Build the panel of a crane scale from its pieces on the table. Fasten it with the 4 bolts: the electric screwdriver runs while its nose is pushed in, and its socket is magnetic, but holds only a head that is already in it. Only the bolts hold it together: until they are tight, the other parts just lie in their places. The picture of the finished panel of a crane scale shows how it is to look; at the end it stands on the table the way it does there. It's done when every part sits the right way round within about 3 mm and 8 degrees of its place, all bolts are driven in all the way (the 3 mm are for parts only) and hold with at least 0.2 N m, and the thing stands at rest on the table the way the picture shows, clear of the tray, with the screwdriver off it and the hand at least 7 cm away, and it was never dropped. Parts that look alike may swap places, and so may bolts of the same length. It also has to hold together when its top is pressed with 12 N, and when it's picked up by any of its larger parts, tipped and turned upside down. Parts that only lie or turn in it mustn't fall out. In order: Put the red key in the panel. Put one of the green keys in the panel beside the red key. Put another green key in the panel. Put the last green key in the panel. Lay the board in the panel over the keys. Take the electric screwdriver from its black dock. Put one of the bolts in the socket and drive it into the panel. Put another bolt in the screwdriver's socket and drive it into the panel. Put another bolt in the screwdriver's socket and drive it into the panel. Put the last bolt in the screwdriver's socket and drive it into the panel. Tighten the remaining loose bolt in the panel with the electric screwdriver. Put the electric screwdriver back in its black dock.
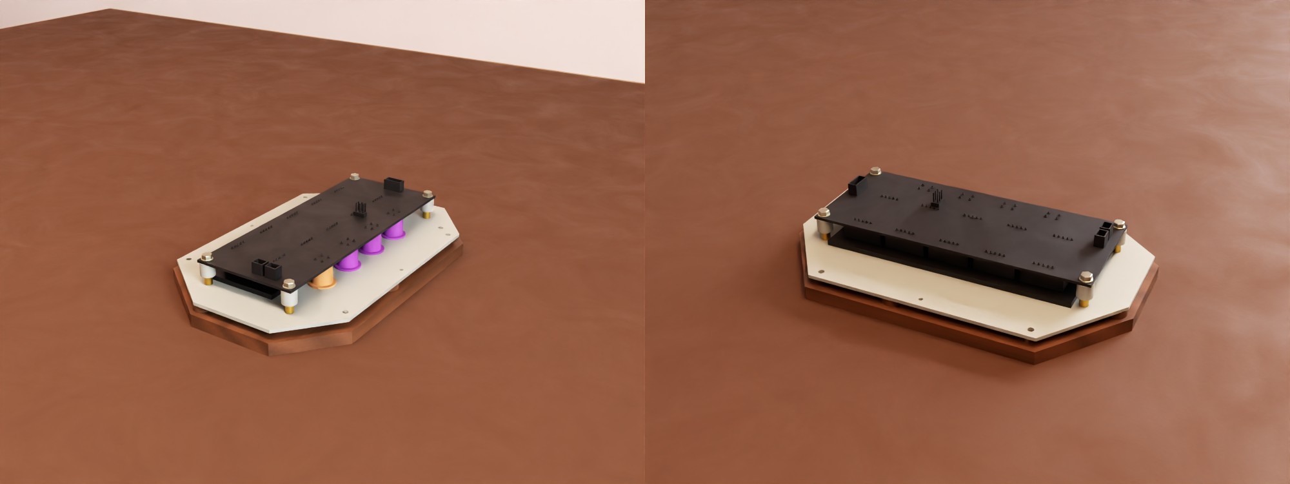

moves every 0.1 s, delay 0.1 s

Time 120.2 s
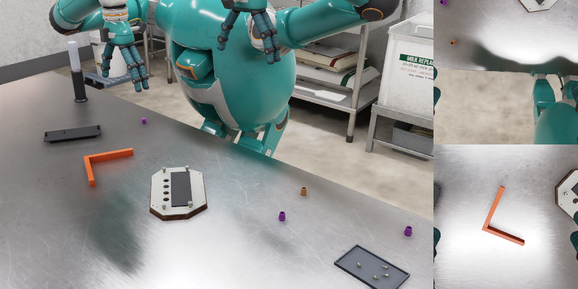C528 R438594520500600500575500433126t500425646i512574647m488574647e392567570 L515571498500600500425500567126t500575645i512426647m488426647e583543496

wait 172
R500501500
L500501500
Re500497502
hold
Re500493504 Le502494499
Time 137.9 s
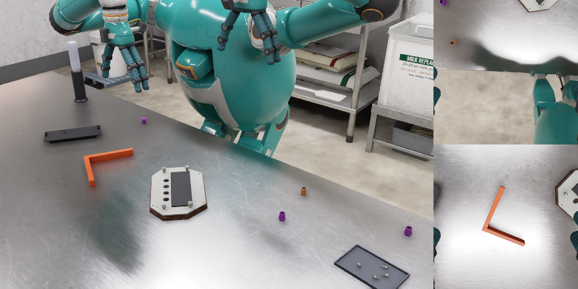C528 R438594520500600500575500433126t500425646i512574647m488574647e392566570 L515571498500600500425500566126t500575645i512426647m488426647e583542495

R500503500e500494505
Re501490506 Le504490500
Re501493506 Le504489502
Re502491507 L500501500e505485505
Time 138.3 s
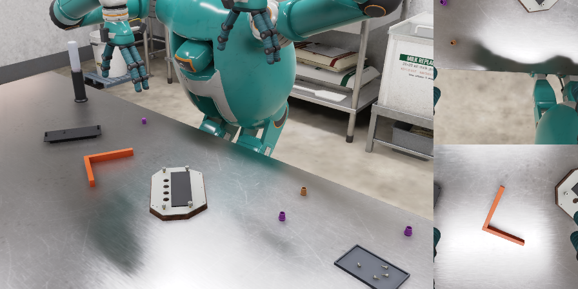C528 R438594520500600500575500433126t500425646i512574647m488574647e393563573 L515571498500600500425500566126t500575645i512426647m488426647e585538495

Re502491507 Le507480508
Re503489508 Le508470515
Re503490507 Le508461520
Re503490507 Le506460522
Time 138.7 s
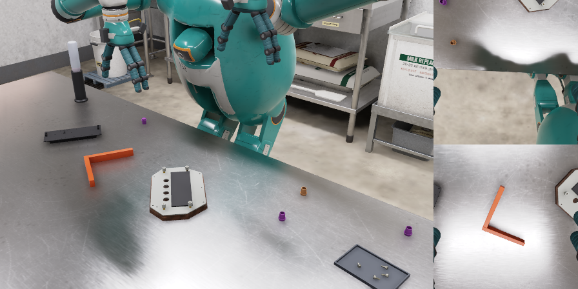C528 R438594520500600500575500433126t500425646i512574647m488574647e394558576 L515571498500600500425500567126t500575645i512426647m488426647e588525502

Re503491507 L500500500e502465518
R500499500 Le500472514
R500499500 L499499500e500478511
L499499500e499485507
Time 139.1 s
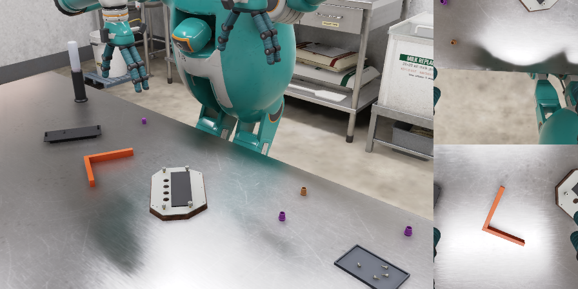C528 R438595520500600500575500433126t500425646i512574647m488574647e395555578 L515571498500600500425500567126t500575645i512426647m488426647e589512508

R500499500
hold
hold
hold
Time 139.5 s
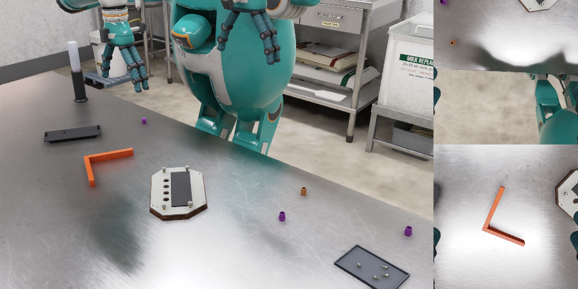C528 R438595520500600500575500433126t500425646i512574647m488574647e396554579 L515571498500600500425500567126t500575645i512426647m488426647e588511509

hold
hold
hold
hold
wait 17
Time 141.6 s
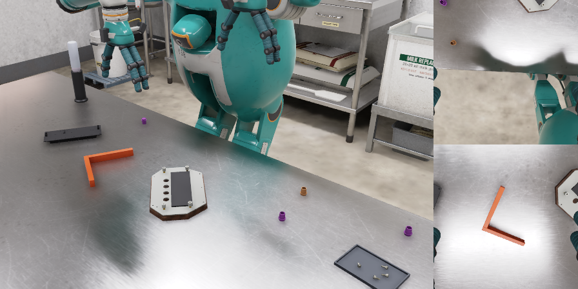C528 R438594520500600500575500433126t500425646i512574647m488574647e396554579 L515571498500600500425500567126t500575645i512426647m488426647e589511509

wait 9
L500501499e500498501
L501502498
L502504495500501500500e501499501
L503507492500502500500e501499502
L504510489500503501500e502499502
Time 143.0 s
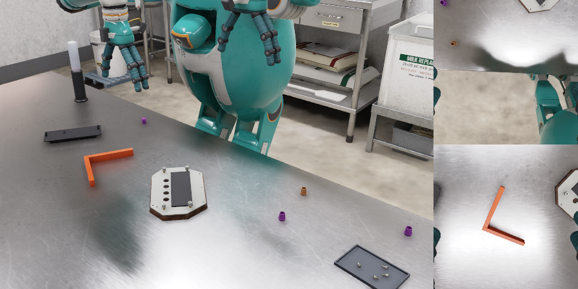C528 R438594520500600500575500433126t500425646i512574647m488574647e396554579 L515572497500600500426500567126t500575645i512426647m488426647e589510510

L506513487500503501500e503501501
L508514485500504501500e503501502
L510518483500504500500e503502502
L512519481500505500500
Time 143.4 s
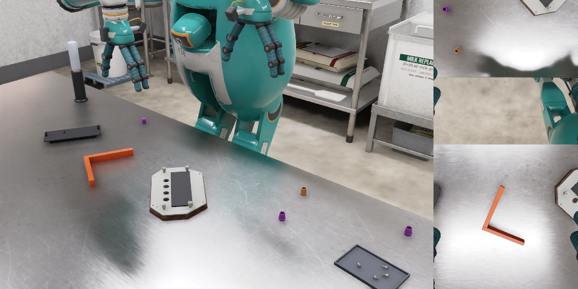C528 R438595520500600500575500433126t500425646i512574647m488574647e396554579 L518578491499600501430499571126t500575645i512426647m488426647e590511510

L514519481500505500500
L517521481500505501500e505501504
L519523482499506500500
L521524483499506500500e506502504
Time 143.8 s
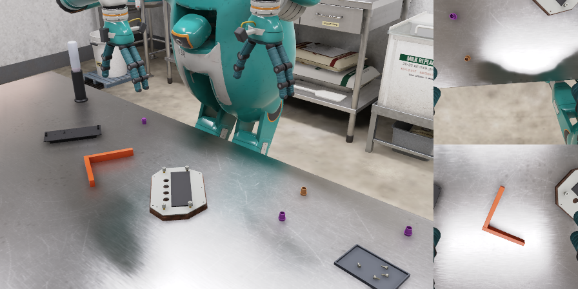C528 R438594520500600500575500433126t500425646i512574647m488574647e396554579 L525588482498600501436498577126t500575645i512426647m488426647e592511511

L523524484499506500500e507504504
L524523486499506500500e507504504
L524522489499506499500
L523521491499506499500e505503503
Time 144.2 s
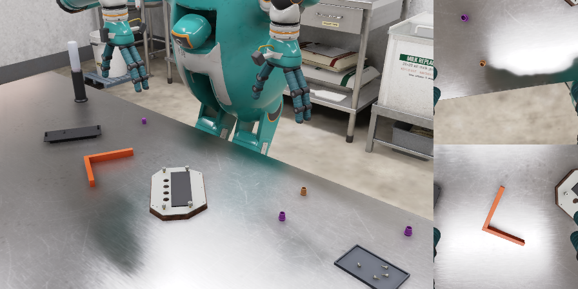C528 R438594520500600500575500433126t500425646i512574647m488574647e396554579 L534597476499600500442499582126t500575645i512426647m488426647e595513513

L522521493500506499500
L520518494500505500500e505504503
L519516496500504499500
L515512498499503499500e504503503
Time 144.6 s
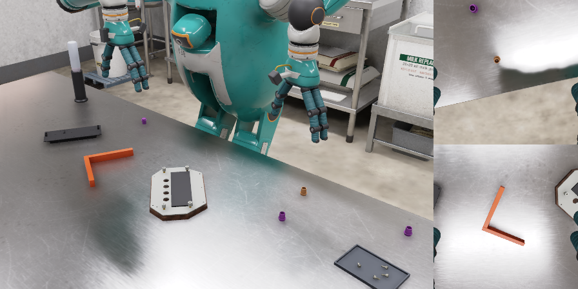C528 R438594520500600500575500433126t500425646i512574647m488574647e396554579 L543606473499600500449499586126t500575645i512426647m488426647e597514514

L512509499499503499500
L507506499500502500500
L504504499
L501501500
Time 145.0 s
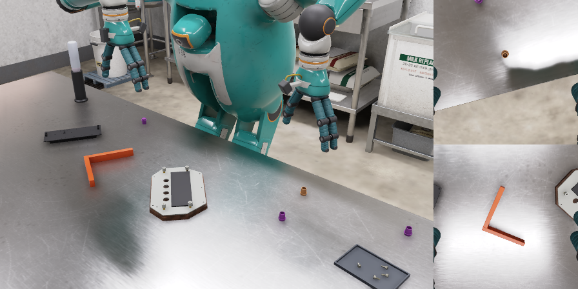C528 R438594520500600500575500433126t500425646i512574647m488574647e396554579 L548609472500600500452500588126t500575645i512426647m488426647e598515515

hold
hold
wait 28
Rt500501500i500499500m500499500 Lt500498500i500502500m500502500
R500503504500501500500t500505502i500496501m500496501e497497503 L500503500500497500500t500495500i500505500m500505500
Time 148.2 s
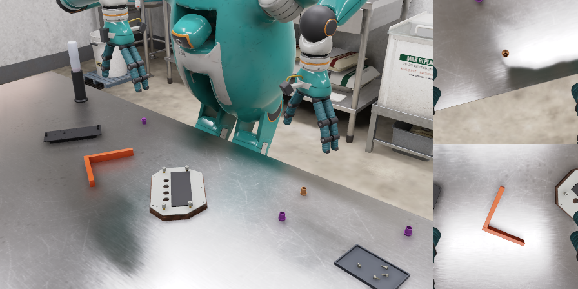C528 R438594520500600500575500433126t500425646i512573647m488573647e396554579 L548609472500600500452500588126t500575646i512426647m488426647e598515515

R501508510500502500500t500516505i500488504m500488504e493495507 L500506500500492500500t500494500i500506500m500506500
R502517519500504500500t500526506i500480505m500480505 L500510500500487500500t500488500i500512500m500512500
R502526528500505500500t500535504i500473505m500473505e485512517 L500513500500483500500t500489500i500511500m500511500
R501530535500506500500t500524501i500481502m500481502 L500516501500480500500t500491500i500511500m500511500
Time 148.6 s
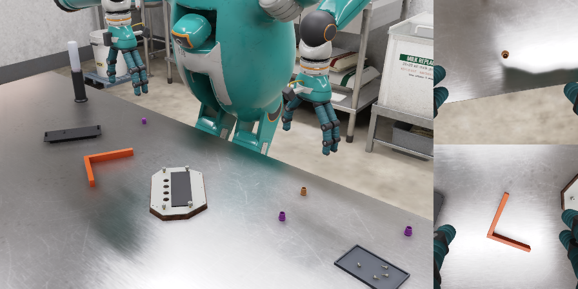C528 R439603530500600500570500429077t500456652i512550652m488550652e391555584 L548614472500600500435500576104t500561646i512440647m488440647e597516513

R500530537500507500500t500520498i500484500m500484500 L500517501499478500500t500494500i500511500m500511500
R501531537500508499500t500507497i500493498m500493498 L500519500499476500500t500495500i500511500m500511500
R501532537501508500500t500511495i500489497m500489497 L499521500500473500500t500495500i500511500m500511500
R502532537501507500500t500477496i500505496m500505496 L500523500500471500500t500493500i500511500m500511500
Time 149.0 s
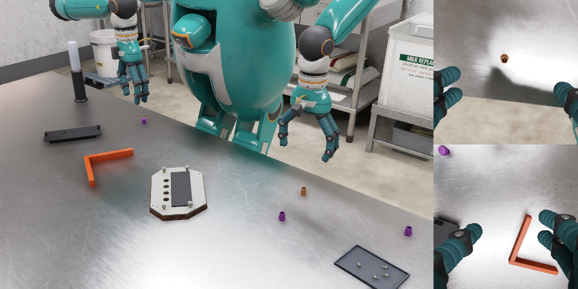C528 R439615544500600500563500422052t500469649i512539651m488539651e385564594 L548621472500600500414500551087t500556646i512451647m488451647e596519509

R503532538500506500500t500500497i500490496m500490496 L500523500500470500500t500492500i500511500m500511500
R502530537500505500500t500499497i500495497m500495497 L500522500500470500500t500491500i500511500m500511500
R501527535500504500500t500499498i500498498m500498498 L500521500500472500500t500491500i500511500m500511500
R501522534501503500500t500499499i500498499m500498499 L500517500500478500500t500491500i500505500m500505500
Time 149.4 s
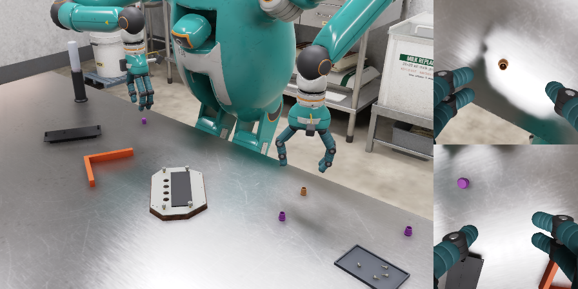C528 R440628560500600500556500417052t500464646i512533647m488533647e381573605 L548631472500600500400500510065t500546646i512464647m488464647e595525505

R502519534501502500500t500502500i500499500m500499500 L500512500499484500500t500492500i500504500m500504500
R502514529t500513498i500492499m500492499 L500507500499491500500t500490500
R501509522t500524495i500484497m500484497 Lt500495499i500507499m500507499
R500504512t500501500i500500501m500500501 Lt500484496i500515496m500515496
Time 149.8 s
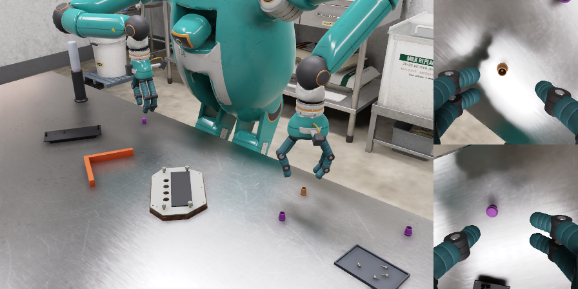C528 R441634572500600500555500416036t500473644i512527646m488527646e379577613 L548635472500600499400500494050t500536646i512468647m488468647e594527504

Ri500505501m500505501 Lt500499500i500500499m500500499
Lt500500501i500496501m500496501
Li500492502m500492502
Lt500501500
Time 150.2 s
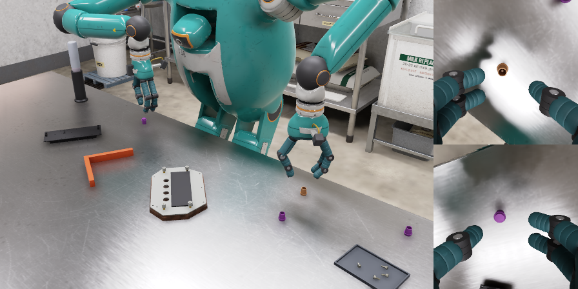C528 R441634573500600500555501416046t500468645i512531647m488531647e379577614 L548635472500600499400500495046t500533646i512469647m488469647e594527504

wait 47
L500501500t500495500i500505500m500505500
L500506500500500499500t500497500i500503500m500503500
L500512500501500497500t500492499i500506499m500506499
L500516499501500497500t500487497i500510498m500510498
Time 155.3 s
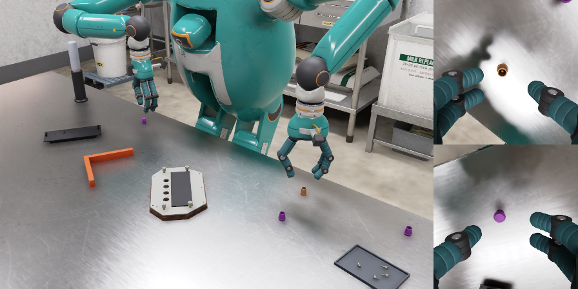C528 R441634573500600500555501416047t500467645i512531647m488531647e379577614 L548636472501600500400501495041t500529645i512472647m488472647e594529502

L501517499500500497500t500484495i500513497m500513497
L501516500t500486496i500512497m500512497
L500513500t500490497i500510498m500510498
L500510500t500493499i500508499m500508499
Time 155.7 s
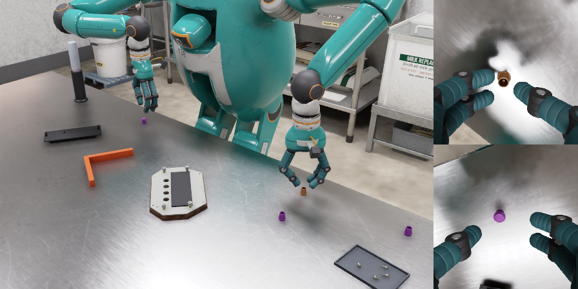C528 R441634573500600501555501416047t500467645i512531647m488531647e379577614 L548643472504600500400504495011t500513641i512484644m488484644e593534499

L500508500t500510505i500494503m500494503
L500505500
Lt500512504i500491503m500490503
Lt500505501i500496501m500496501
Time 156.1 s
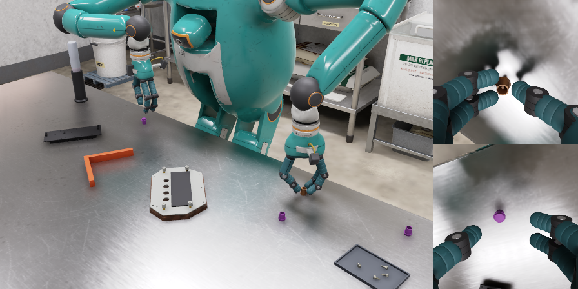C528 R441634573500600500555501416047t500467645i512531647m488531647e379577614 L548646472504600500400504495022t500520645i512481646m488481646e593536499

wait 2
Lt500495500i500505500m500505500
hold
Li500505500m500505500
Lt500495500i500505500m500505500
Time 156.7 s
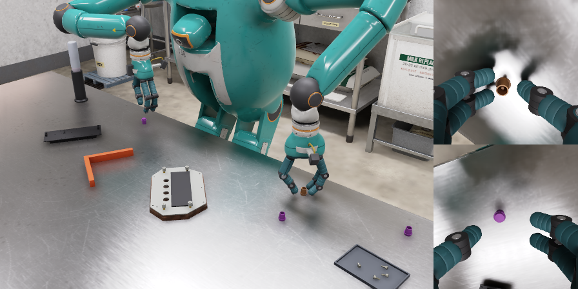C528 R441634573500600500555501416047t500467645i512531647m488531647e379577614 L548646472504600500400504495018t500518645i512483647m488483647e593536499

Lt500496500i500505500m500505500
Lt500495500i500505500m500505500
Lt500495500i500505500m500505500
Lt500495500i500505500m500505500
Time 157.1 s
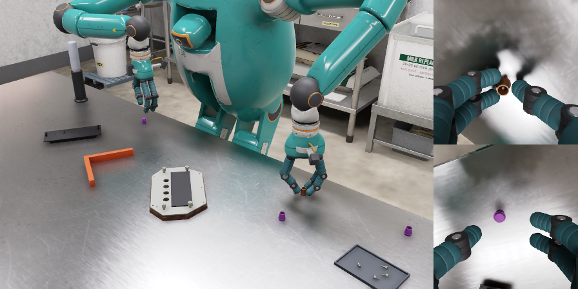C528 R441634573500600500555501416047t500467645i512531647m488531647e379577614 L548646472504600500400504495007t500513645i512489647m488488647e593536499

Lt500501500i500505500m500501500
Lt500501500i500505500
Lt500496498i500502499m500504498
Lt500494498
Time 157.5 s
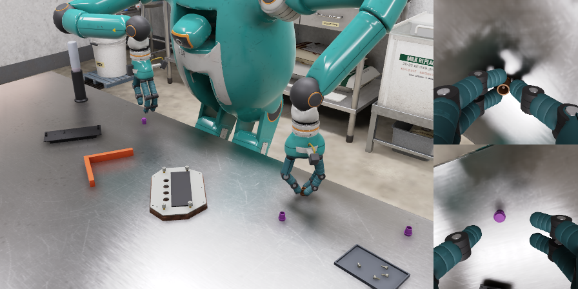C528 R441634573500600500555501416047t500467645i512531647m488531647e379577614 L548646472504600500400504495004t500513646i512494647m488489647e593536499

hold
hold
Lt500497499i500501499
Lm500504499
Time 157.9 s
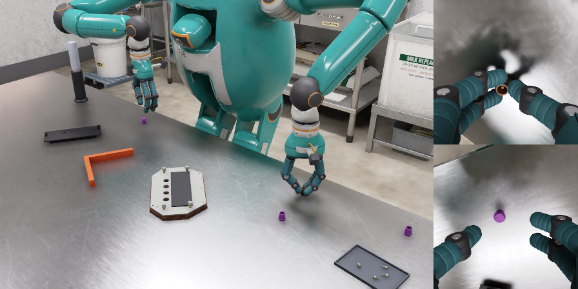C528 R441634573500600500555501416047t500467645i512531647m488531647e379577614 L548646472504600500400504495002t500510645i512493646m488490647e593536499

hold
hold
hold
hold
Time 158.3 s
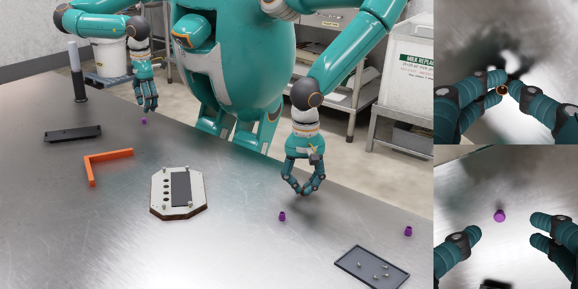C528 R441634573500600500555501416047t500467645i512531647m488531647e379577614 L548646472504600500400504495002t500510645i512493646m488490647e593536499

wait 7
Lm500505498
hold
hold
hold
hold
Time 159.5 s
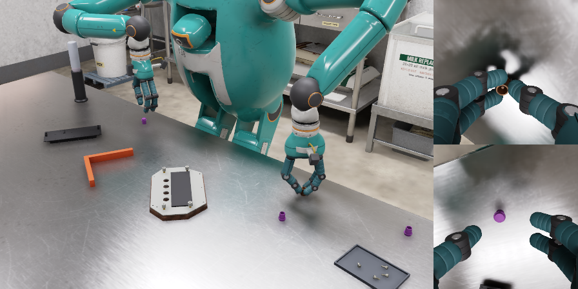C528 R441634573500600500555501416047t500467645i512531647m488531647e379577614 L548646472504600500400504495002t500510645i512493646m488490647e593536499

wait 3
Li500500501
hold
hold
Li500501499
hold
